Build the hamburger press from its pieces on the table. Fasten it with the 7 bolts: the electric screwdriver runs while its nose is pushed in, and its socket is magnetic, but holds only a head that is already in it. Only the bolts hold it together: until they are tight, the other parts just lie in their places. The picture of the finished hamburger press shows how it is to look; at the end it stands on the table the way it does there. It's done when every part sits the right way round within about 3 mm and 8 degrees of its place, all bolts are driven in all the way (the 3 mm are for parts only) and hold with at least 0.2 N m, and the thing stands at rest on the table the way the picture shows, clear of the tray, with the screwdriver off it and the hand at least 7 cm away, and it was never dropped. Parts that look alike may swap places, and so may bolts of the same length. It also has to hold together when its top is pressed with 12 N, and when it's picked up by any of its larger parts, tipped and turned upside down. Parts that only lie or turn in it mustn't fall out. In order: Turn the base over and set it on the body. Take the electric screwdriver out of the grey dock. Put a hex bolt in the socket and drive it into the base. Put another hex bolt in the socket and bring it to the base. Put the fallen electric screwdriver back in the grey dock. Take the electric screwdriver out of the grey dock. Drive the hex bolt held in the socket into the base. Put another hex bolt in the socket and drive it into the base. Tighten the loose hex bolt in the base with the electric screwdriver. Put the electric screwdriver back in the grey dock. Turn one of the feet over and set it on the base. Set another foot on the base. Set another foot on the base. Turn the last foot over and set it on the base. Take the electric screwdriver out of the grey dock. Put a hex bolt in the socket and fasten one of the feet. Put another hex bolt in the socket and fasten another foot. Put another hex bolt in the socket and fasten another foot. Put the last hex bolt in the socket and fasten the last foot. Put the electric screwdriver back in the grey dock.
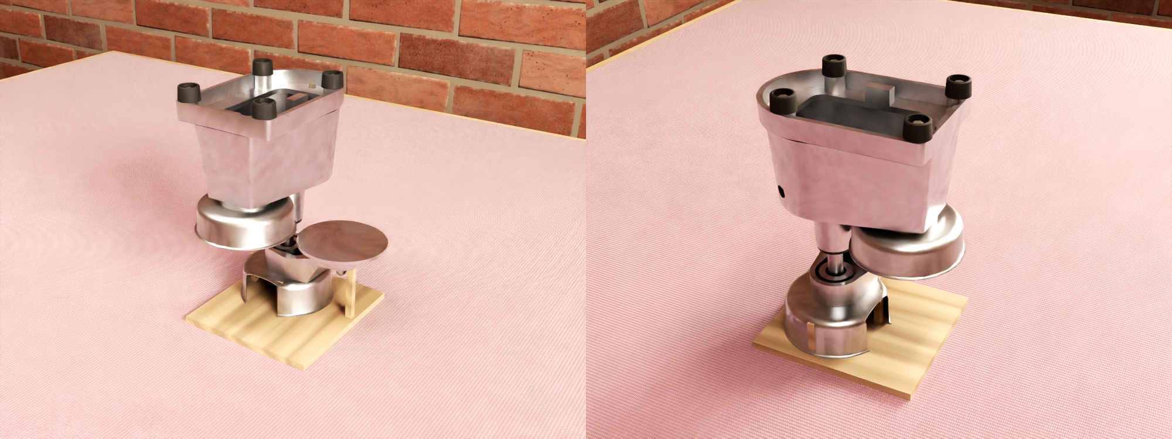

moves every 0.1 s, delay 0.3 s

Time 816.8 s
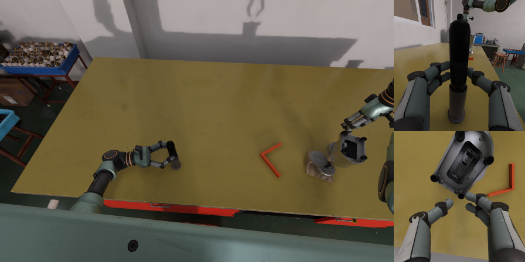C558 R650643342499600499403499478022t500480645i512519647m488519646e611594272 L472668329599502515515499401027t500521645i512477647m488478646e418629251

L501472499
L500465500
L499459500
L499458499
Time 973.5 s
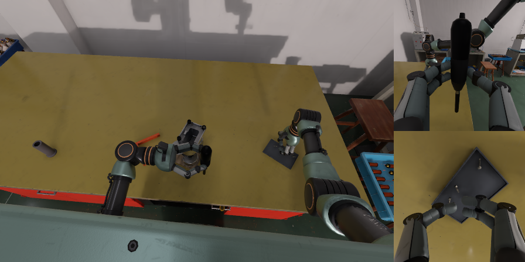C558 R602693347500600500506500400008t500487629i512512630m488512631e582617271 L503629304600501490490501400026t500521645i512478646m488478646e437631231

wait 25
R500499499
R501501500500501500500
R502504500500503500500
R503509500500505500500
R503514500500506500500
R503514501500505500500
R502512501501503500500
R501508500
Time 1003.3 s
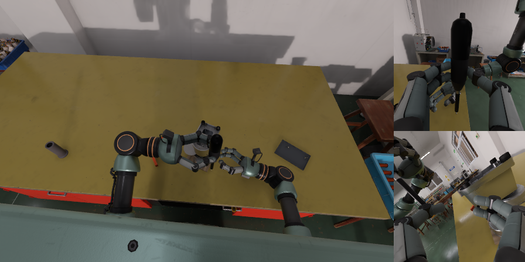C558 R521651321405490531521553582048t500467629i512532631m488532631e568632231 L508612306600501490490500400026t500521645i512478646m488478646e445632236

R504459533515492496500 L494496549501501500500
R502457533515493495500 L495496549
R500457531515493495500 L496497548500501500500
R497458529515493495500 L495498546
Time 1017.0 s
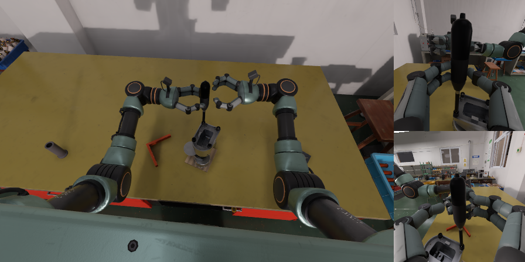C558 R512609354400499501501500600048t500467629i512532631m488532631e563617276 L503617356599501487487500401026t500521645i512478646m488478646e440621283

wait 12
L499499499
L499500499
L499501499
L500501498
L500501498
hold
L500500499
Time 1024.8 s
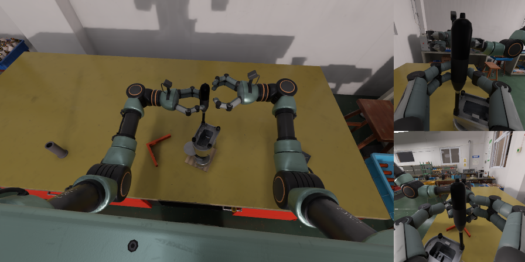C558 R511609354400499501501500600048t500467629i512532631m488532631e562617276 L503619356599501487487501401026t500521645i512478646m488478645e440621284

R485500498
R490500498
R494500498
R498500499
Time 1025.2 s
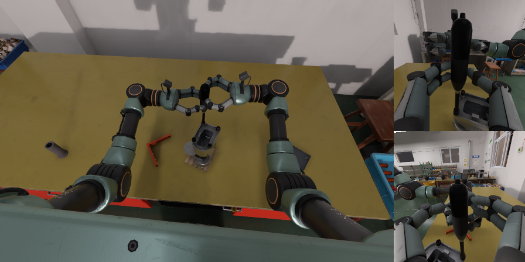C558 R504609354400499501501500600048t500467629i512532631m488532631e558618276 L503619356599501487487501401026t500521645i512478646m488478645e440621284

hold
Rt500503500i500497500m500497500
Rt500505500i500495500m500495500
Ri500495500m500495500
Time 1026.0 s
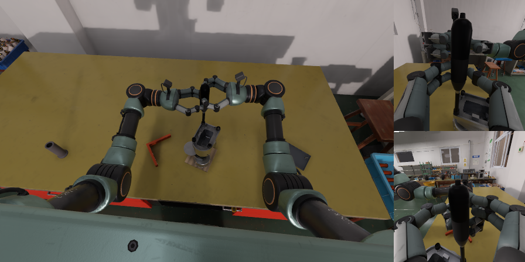C558 R503610354400499501501500600039t500471629i512527631m488527631e556618275 L503619356599501487487501401026t500521645i512478646m488478645e440621284

Rt500508497m500494498
Rt500507498i500494499m500494499
R501499499t500510496i500491497m500491497
hold
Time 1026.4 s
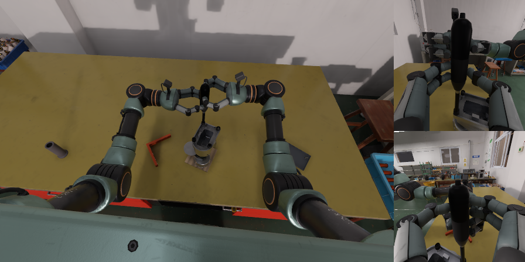C558 R503610354400499501501500600029t500478627i512523629m488523629e556618275 L503619356599501487487501401026t500521645i512478646m488478645e440621284

Rt500512494i500489496m500489496
hold
Rm500489496
Rt500512495
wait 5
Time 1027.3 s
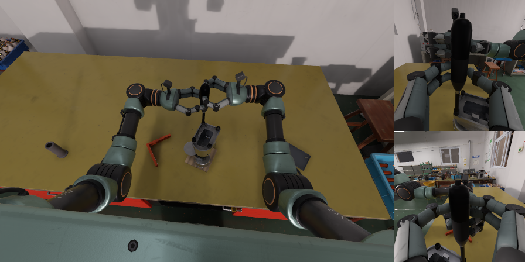C558 R503610354400499501501500600027t500479628i512522629m488522629e556618275 L503619356599501487487501401026t500521645i512478646m488478646e440621284

hold
R501500499
R501501499
hold
R500501499
Rt500513494
R500501499
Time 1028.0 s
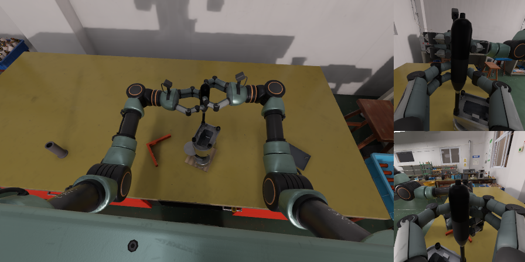C558 R503610354400499501501499600027t500479628i512522629m488522629e556618275 L503620356599501487487501401026t500521645i512478646m488478646e440621284

L500501499
L500502499
R501501499
hold
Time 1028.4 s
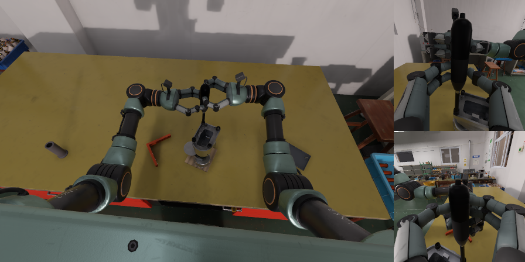C558 R503610354400499501501499600027t500479628i512522629m488522629e556618275 L503620356599501487487501401026t500521645i512478646m488478646e440621284

R500501499
hold
R500501499
hold
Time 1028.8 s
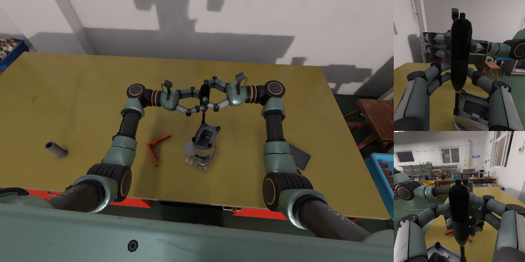C558 R503610354400499501501499600027t500479628i512522629m488522630e556618276 L503620356599501487487501401026t500521645i512478646m488478645e440621284

hold
L499501499
R500501499
Rt500512495m500488494 Li500518494m500516495
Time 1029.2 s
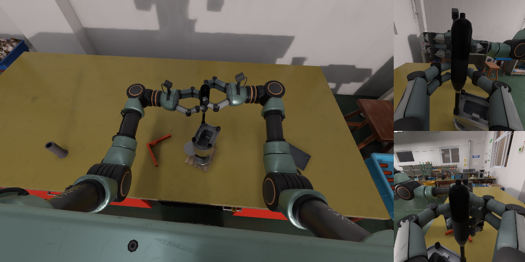C558 R503610354400499501501499600027t500479628i512522629m488522630e556618276 L503620356599501487487501401026t500521645i512478646m488478645e440621284

Rt500511496i500488494 L500501498
Ri500488495 L500502498t500478491
Rm500488495
L500501499
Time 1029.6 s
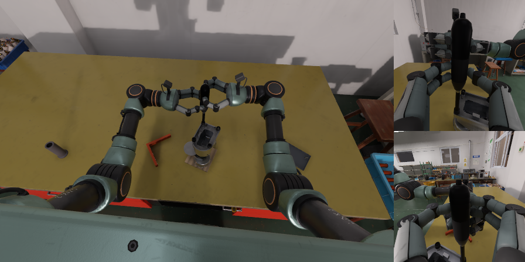C558 R503610354400499501501499600027t500479628i512523630m488523630e556618275 L503620356599501487487501401026t500521645i512478645m488478645e440621284

R500501499
L500501499
hold
hold
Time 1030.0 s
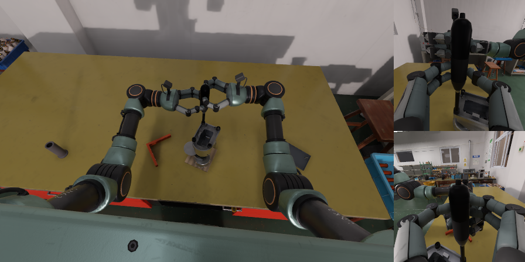C558 R503610354400499501501499600026t500479628i512522630m488522630e556618276 L503620356599501487487501401026t500521645i512478646m488478646e440620284

hold
L500502499
hold
R501501499 L500501499
hold
R500501499
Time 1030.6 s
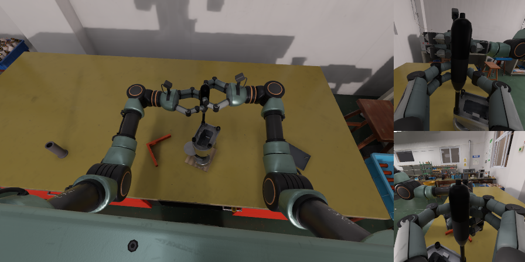C558 R503611354400499501501499600026t500479628i512522630m488522630e556618276 L503621356599501487487501401026t500521645i512478646m488478646e440620284

hold
hold
hold
L500502499
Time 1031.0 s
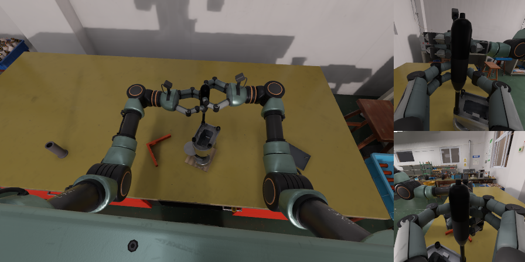C558 R503611354400499501501499600026t500479628i512522630m488522630e556618276 L503620356599501487487501401026t500521645i512478646m488478646e440620284

hold
L500501499
hold
hold
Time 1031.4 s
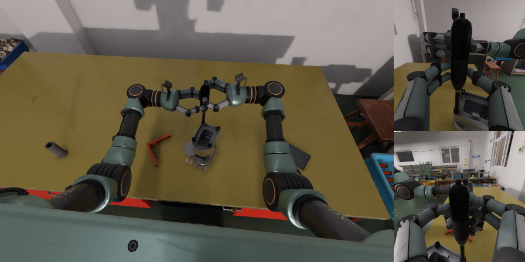C558 R503611354400499501501499600026t500479628i512522630m488522630e557618276 L503621356599501487487501401026t500521645i512478646m488478646e440620284

hold
hold
hold
hold
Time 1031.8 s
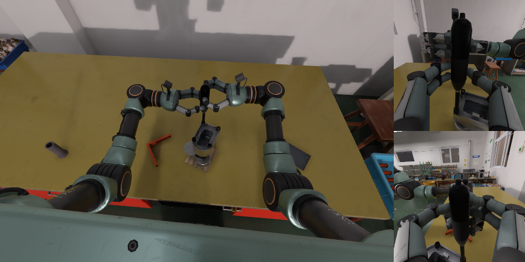C558 R503611354400499501501499600026t500479628i512522630m488522630e557618276 L503621356599501487487501401026t500521645i512478646m488478646e440620284

hold
hold
hold
hold
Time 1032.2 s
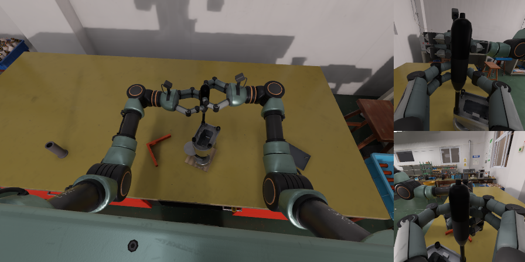C558 R503611354400499501501499600026t500479628i512522630m488522630e557618276 L503621356599501487487501401026t500521645i512478646m488478646e440620284

hold
hold
hold
hold
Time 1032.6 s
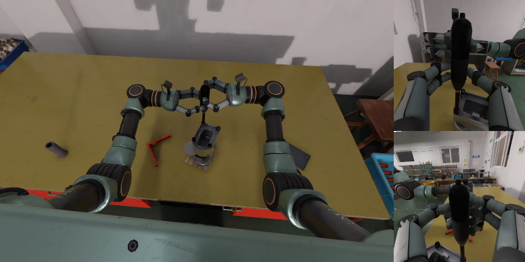C558 R503611354400499501501499600026t500479628i512522630m488522630e557618276 L503621356599501487487501401026t500521645i512478646m488478646e440620284

hold
hold
hold
hold
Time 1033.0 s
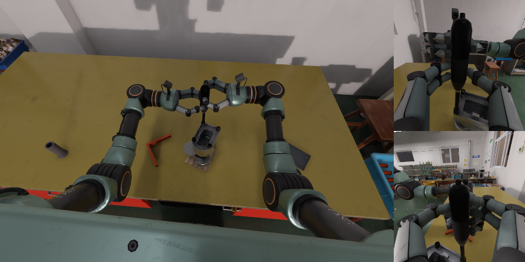C558 R503611354400499501501499600026t500479628i512522630m488522630e557618276 L503621356599501487487501401026t500521645i512478646m488478646e440620284

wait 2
Lt500488496i500511497m500509497
Lt500499500i500501500m500501500
Lt500501500i500499500m500499500
Lt500502500i500498500m500498500
hold
R500502499
Lt500506500i500495500m500495500
Lm500494500
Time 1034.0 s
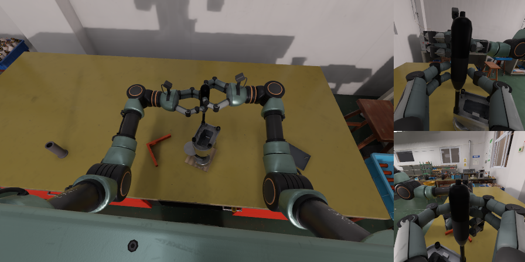C558 R503610354400499501501499600026t500479628i512522630m488522630e556618276 L503621356599501487487500401031t500524645i512476646m488476646e440621284

Lt500506500m500495500
hold
Li500499500
L501498499m500500501
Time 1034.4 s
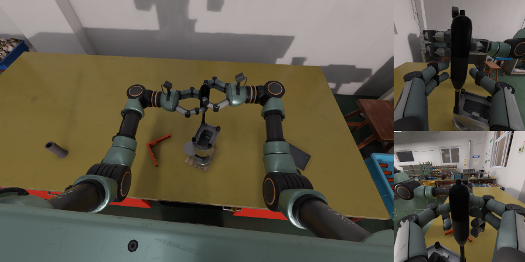C558 R503610354400499501501499600026t500479628i512522630m488522630e556618276 L503621356599501487487500401041t500529645i512471646m488471646e440621284

L502497499
L502497499
L501497499500500499500
hold
Rm500488494
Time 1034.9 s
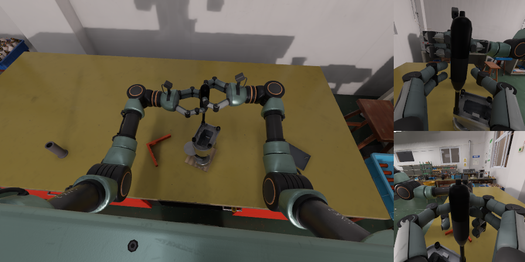C558 R503610354400499501501499600026t500479628i512522630m488522630e556618276 L504620356599501487487501401043t500531645i512471646m488470647e440621284

Lt500497501i500503501m500504500
Lt500498500i500502500m500503499
Lt500491498i500507499m500508498
Lt500483495i500513497m500513497
Lt500485495
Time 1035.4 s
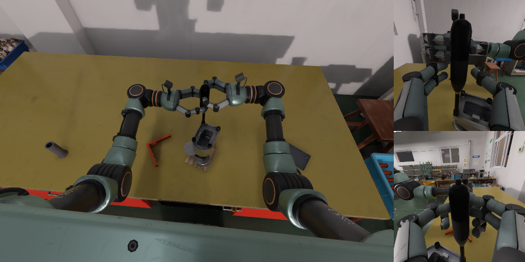C558 R503610354400499501501499600026t500479628i512522630m488522630e556618276 L504620356599500487487501401041t500529645i512472647m488472647e440621284

Lt500484494i500513496m500514496
Lt500481493i500516495m500517495
hold
Lt500480492i500518494m500518494
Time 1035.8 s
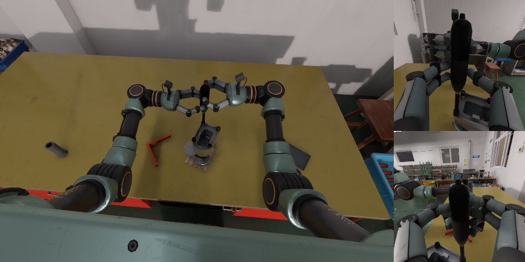C558 R503610354400499501501499600026t500479628i512522630m488522630e556618276 L504620356599500487487501401028t500522644i512477646m488477646e440621284

Lt500479492
hold
Lm500518494
hold
hold
hold
hold
hold
Rm500489495
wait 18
Li500517495
hold
Lm500519494
Lt500480492
hold
hold
hold
hold
hold
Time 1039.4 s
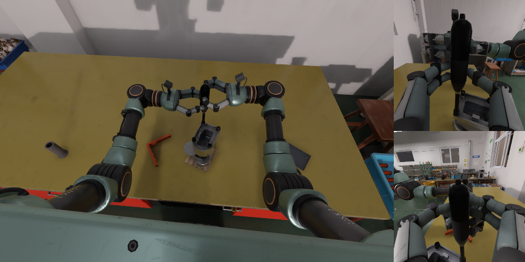C558 R503610354400499501501499600026t500479628i512522630m488522630e556618276 L504620356599500487487501401027t500521644i512478646m488478646e440621284

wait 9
Ri500489495
hold
hold
Rt500509497i500492497m500492497
Rt500503499i500497499m500497499 L501499499
R501502499t500499500i500501500m500501500
Rt500498500i500502500m500502500
R501502499t500500499i500501500m500500499
R504500499t500499500i500501500m500501500 L501499499
R508499499t500495501i500504500m500504500 L500497499
